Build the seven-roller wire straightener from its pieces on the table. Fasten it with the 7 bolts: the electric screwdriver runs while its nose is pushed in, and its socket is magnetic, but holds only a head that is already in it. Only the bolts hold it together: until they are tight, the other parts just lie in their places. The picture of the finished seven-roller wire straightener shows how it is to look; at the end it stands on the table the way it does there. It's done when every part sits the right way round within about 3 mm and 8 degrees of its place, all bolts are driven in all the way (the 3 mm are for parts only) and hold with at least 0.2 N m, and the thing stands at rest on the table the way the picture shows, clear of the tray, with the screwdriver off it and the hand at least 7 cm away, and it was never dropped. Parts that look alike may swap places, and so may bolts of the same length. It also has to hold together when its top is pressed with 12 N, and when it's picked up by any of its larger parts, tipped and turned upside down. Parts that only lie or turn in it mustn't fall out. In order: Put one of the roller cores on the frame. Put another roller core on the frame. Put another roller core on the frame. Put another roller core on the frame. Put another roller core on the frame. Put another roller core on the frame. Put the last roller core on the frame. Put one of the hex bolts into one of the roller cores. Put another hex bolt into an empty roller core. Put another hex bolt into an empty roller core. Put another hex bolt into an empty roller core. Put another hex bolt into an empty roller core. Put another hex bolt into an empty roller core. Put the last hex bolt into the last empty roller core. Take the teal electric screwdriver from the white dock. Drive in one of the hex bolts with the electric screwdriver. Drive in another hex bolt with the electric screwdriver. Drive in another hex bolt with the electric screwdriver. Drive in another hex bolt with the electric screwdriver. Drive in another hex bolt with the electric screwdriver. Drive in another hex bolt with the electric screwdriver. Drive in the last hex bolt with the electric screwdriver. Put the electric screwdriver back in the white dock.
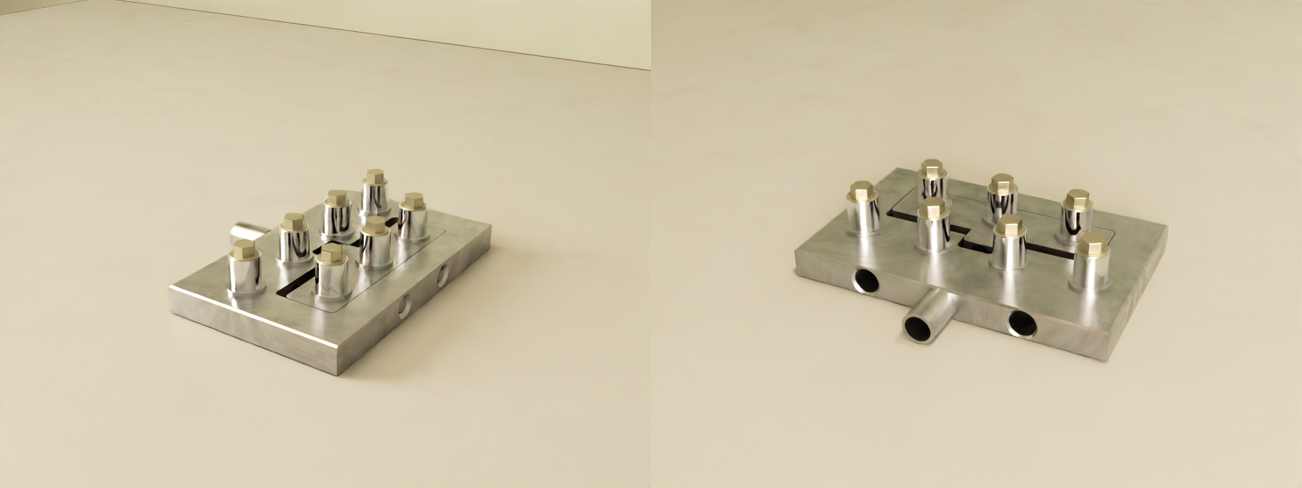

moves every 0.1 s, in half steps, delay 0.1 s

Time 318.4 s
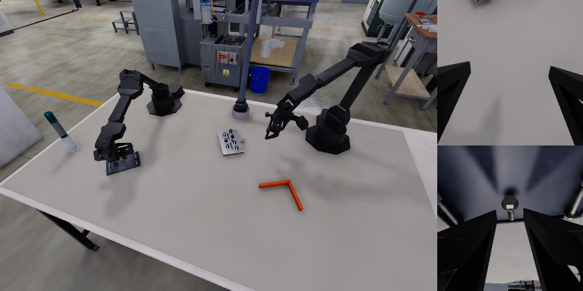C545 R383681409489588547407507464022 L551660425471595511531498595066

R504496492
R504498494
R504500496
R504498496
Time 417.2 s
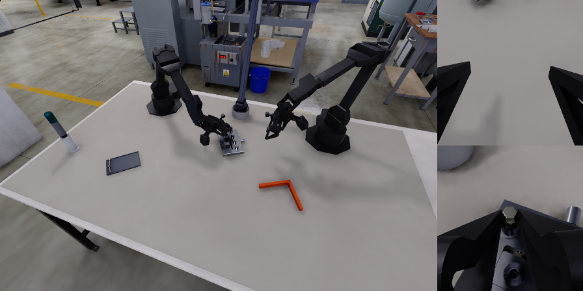C545 R510674452569559542558489420013 L551660425471595511531499595066

R504488494498500498509
hold
hold
R506486494
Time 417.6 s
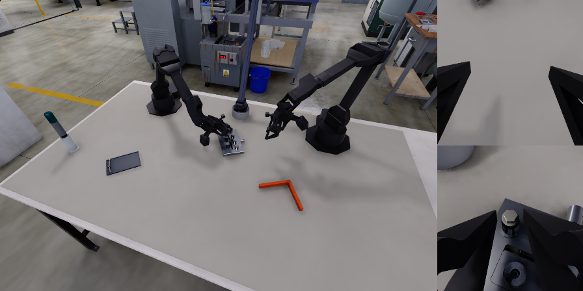C545 R510674452569559542559489420022 L551660425471595511531499595066

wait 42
R506482494
R506468492496500494500
R508452490494500494500
R508444488
R506436486492502494500
R500436488494506496500
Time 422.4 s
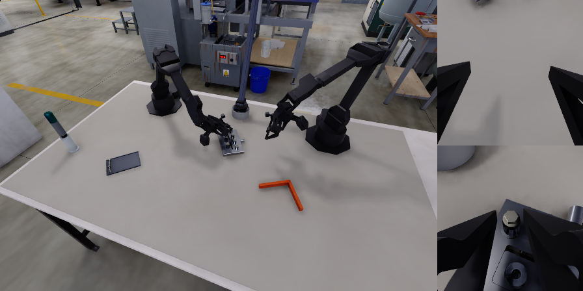C545 R510674453569559543559490420022 L551660425471595511531499595066

R490440490500510498500
R480446486504516504500
R470452482510522508500
R460458476512528510500
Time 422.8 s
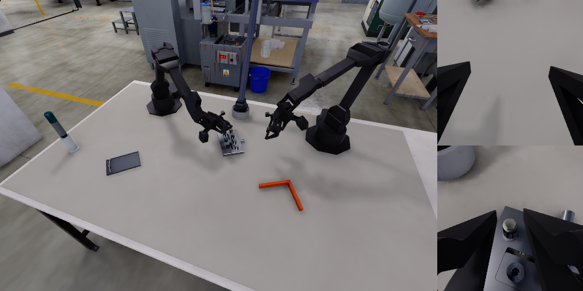C545 R509669452569559541556492417022 L551660425471595511531499595066

R454462474516534512500
R450466472518538514500
R450466472518540514500
R450468472518540514500
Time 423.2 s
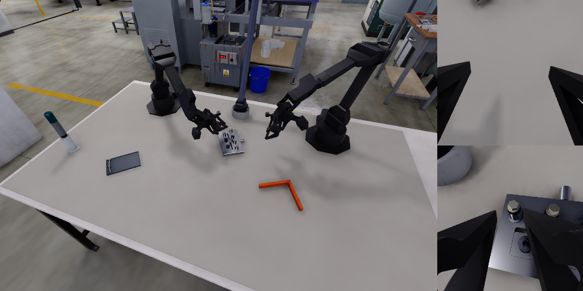C545 R503667449570561537542506409022 L551660425471595511531499595066

R448470472518540512500
R448470470518540512500
R448468470518540512500
R448468472518540510500
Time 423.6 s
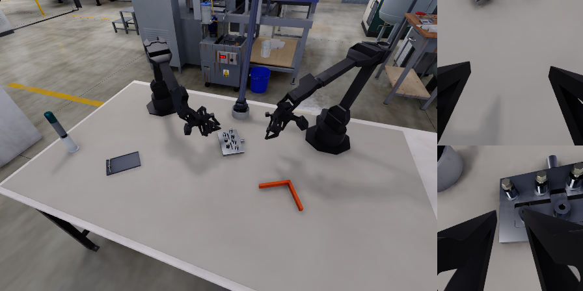C545 R495666446571563530520522405022 L551660425471595511531499595066

R448468474518540510500
R446470474518542510500
R446468474518542510500
R446470474516542508500
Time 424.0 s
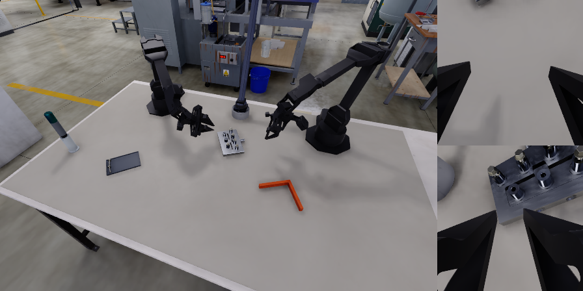C545 R487665443572566523497535407022 L551660425471595511531499595066

R448470474516542508500
R448472474516542508500
R448474474518542508500
R446476474518542506500
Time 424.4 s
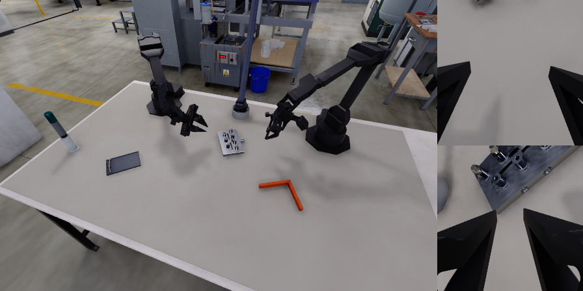C545 R479663439572568515474546415022 L551660425471595511531499595066

R446478472518544506500
R448480472518544506500
R450480474518544506500
R450480476518542504500
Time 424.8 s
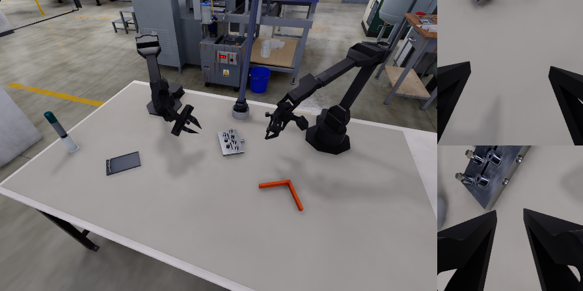C545 R471663436571570507454555430022 L551660425471595511531499595066

R450480476518542504500
R446480476520542504500
R446480476518544504500
R446480476518544502500
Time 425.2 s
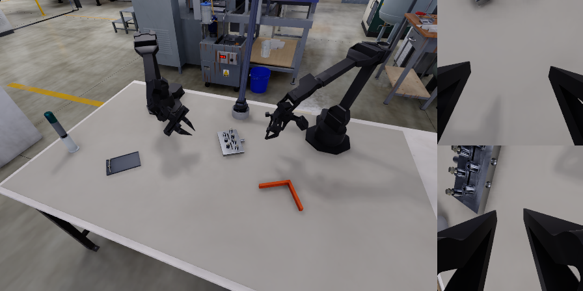C545 R463663432569572501436561454022 L551660425471595511531499595066

R446482476516544502500
R448482474518544502500
R448482474518544502500
R448482474516542500500
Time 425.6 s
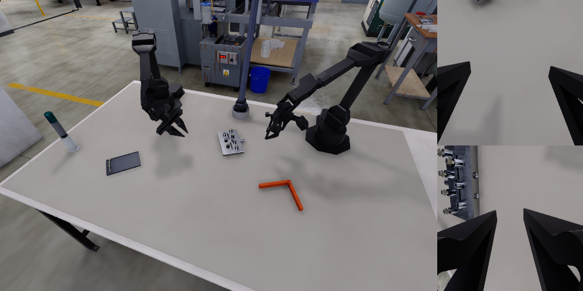C545 R456663430567574495428564475022 L551660425471595511531499595066

R446480474516542500500
R446480474516544500500
R446478472516544500500
R448474468512544498500
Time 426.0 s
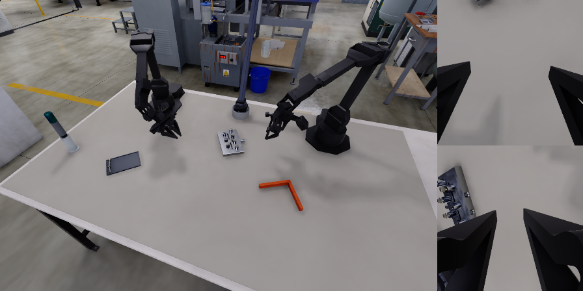C545 R448664426565575489424565501022 L551660425471595511531499595066

R448472464510544498500
R446476462512544498500
R446484464514544498500
R444486466516544498500
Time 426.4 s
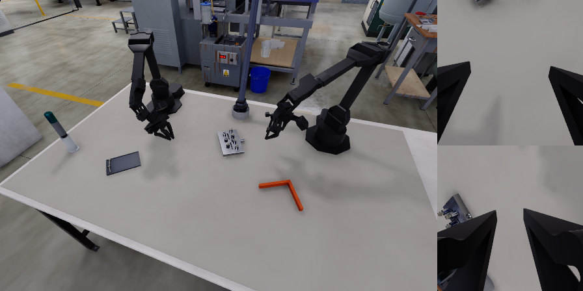C545 R441664423562577483428564526022 L551660425471595511531499595066

R444490468516546498500
R444492468516546496500
R444492468514546496500
R444492466514544496500
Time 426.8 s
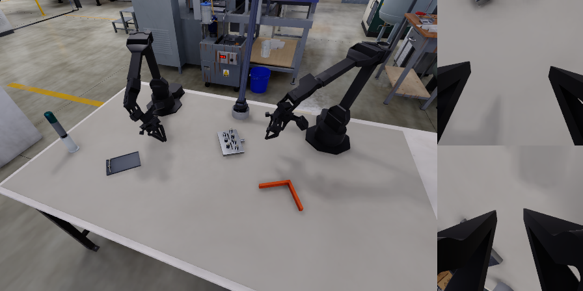C545 R433664420558578478438560550022 L551660425471595511531499595066

R442490464514544496500
R442490466514544496500
R442490466512544496500
R442490468512544494500
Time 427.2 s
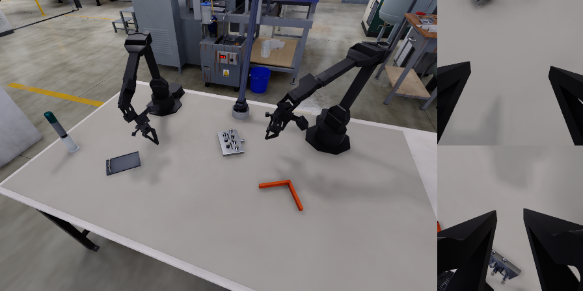C545 R425665417554580473454555570022 L551660425471595511531499595066

R442490468512544494500
R442488470512546494500
R442488470512546494500
R442488468510544494500
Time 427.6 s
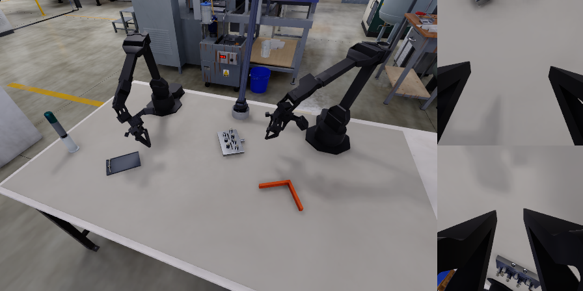C545 R417666414550581468474548584022 L551660425471595511531499595066

R442488468510544494500
R442490466510544494500
R442490466510544492500
R440492468510544492500
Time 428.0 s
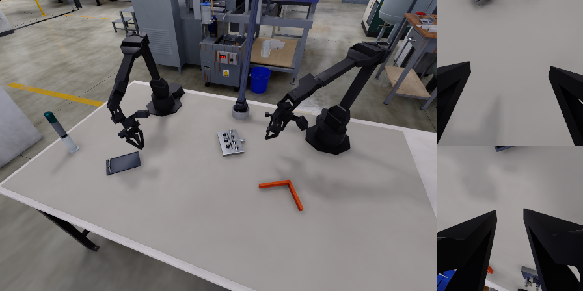C545 R409666410545582464497541591022 L551660425471595511531499595066

R438494468510546492500
R438494468510546492500
R438494466510546492500
R438494468508546490500
